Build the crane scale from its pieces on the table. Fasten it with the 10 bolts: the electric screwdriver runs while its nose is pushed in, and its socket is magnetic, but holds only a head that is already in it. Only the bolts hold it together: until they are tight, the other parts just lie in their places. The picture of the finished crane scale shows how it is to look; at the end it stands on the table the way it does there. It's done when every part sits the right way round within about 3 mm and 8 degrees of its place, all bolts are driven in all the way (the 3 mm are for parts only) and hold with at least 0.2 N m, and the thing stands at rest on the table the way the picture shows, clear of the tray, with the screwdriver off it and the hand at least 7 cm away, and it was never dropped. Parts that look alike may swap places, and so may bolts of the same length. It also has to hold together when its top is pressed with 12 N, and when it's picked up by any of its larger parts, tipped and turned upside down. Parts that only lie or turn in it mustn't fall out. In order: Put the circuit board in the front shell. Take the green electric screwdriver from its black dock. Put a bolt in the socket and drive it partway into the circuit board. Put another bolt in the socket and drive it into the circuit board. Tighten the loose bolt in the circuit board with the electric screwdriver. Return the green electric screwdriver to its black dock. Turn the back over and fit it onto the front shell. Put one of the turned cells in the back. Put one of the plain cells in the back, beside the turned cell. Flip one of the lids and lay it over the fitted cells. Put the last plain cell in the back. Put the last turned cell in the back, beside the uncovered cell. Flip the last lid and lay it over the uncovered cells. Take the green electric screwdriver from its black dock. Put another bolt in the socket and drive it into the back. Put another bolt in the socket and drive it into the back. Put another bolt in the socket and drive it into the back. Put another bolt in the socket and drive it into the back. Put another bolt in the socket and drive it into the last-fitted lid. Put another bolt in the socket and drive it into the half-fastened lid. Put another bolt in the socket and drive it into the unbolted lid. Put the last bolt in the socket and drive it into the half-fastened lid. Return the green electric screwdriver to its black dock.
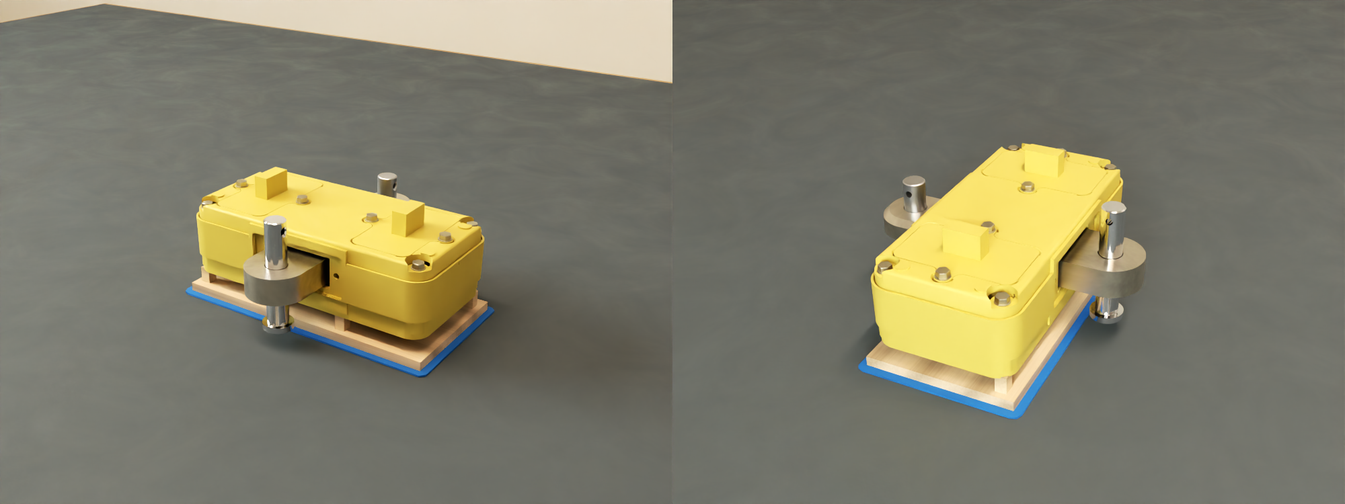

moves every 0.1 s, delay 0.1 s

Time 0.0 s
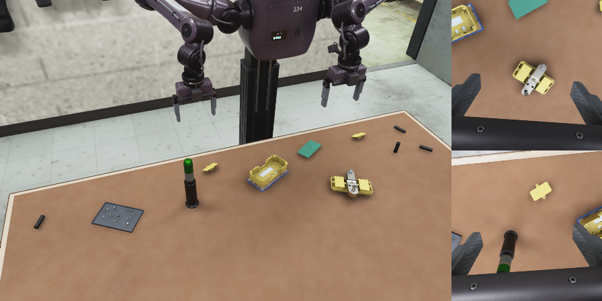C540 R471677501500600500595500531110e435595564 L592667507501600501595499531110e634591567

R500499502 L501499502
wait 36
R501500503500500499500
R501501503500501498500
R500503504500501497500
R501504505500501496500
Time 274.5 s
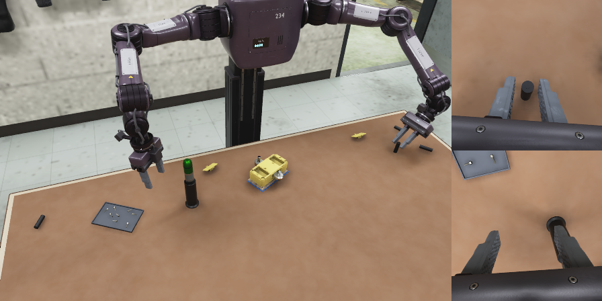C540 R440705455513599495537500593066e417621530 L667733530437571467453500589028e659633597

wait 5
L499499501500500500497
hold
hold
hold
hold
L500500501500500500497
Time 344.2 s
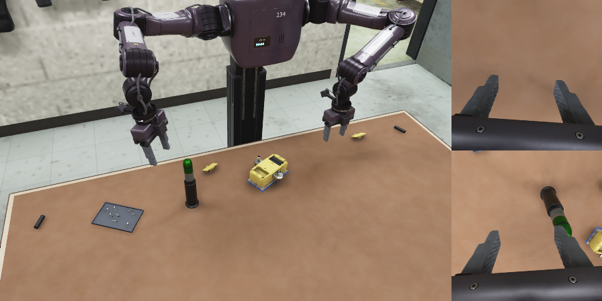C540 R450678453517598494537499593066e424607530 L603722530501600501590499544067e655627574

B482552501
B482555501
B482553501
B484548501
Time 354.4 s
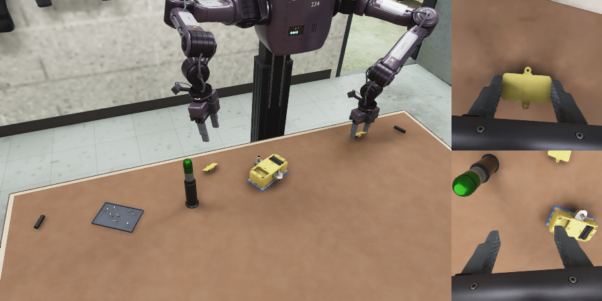C540 R486677479518598495538497592066e458608554 L637739555500600501590499544057e687634598

R537507518508508486500 L498461500499503502500
R544509521510509483483 L495458498498507504500
R547509522512510481500 L488465492494515508500
R548508522513510481495 L480476486491523512500e506491512
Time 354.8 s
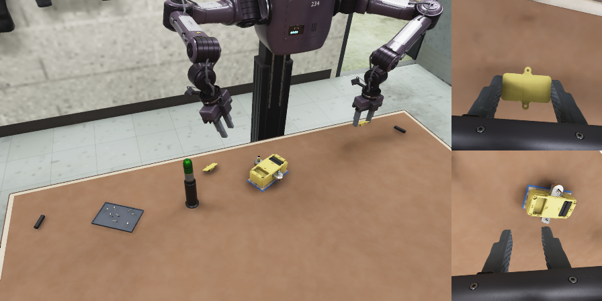C540 R501681486537593504546478586031e456611555 L636723555497600499592503539057e689628602

R549507523513509482500 L476483483489528514500
R549507523514509482500e496511503 L474485483487531515500
R548508523515509482500 L474484483485531515500
R548508523516508482500 L475483483482529515500
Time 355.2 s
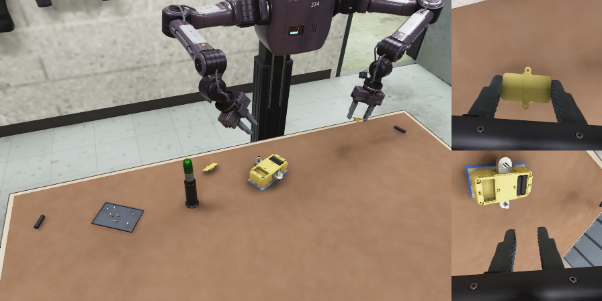C540 R522685495562577514548449571026e454617557 L626714548475596489597525497057e692625607

R548508523516507482500 L475482483480528514500
R547507523517506483503 L476482483478527513500
R547506523518505483500 L476482483476526512500e501503504
R547506523518505483500 L476482484475525511500
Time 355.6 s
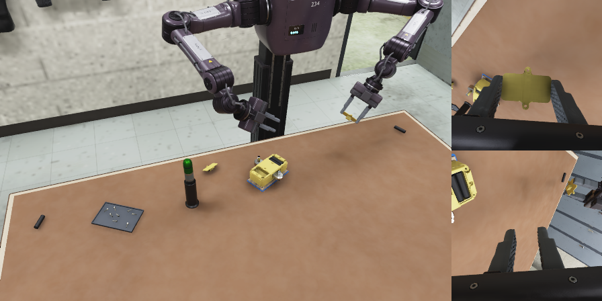C540 R543689505581554524538422550026e454623557 L615706540448583479578535449057e694627612

R547506524518504484500 L476482484473523510500
R546505524519503484503 L476482485473521510500
R546504522519502484495 L480483487475517509500
R545505521518502484500 L485487490479514508500
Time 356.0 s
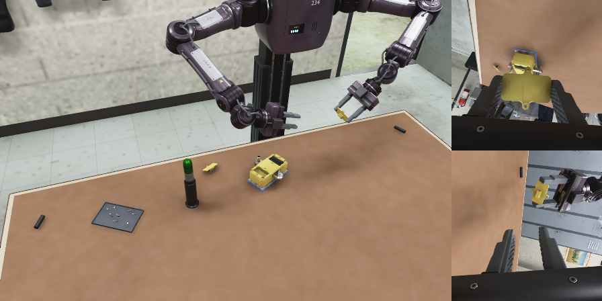C540 R563691514592526531519405524029e458630552 L604698532428563472549518415057e693630612

R541505518514502488500e520532487 L490491493485510505500
R535503515510502492500 L493494497491506503500e498502494
R526500510505501495500 L496496500496502502500
R517500507
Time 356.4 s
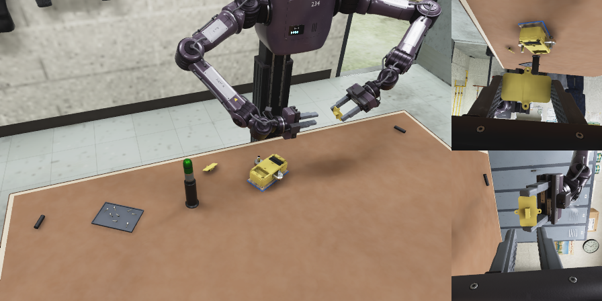C540 R581693522595502532502400502024e465643547 L599694528418550471533500406057e693632611

R509500504 L500500501500500500500
hold
hold
hold
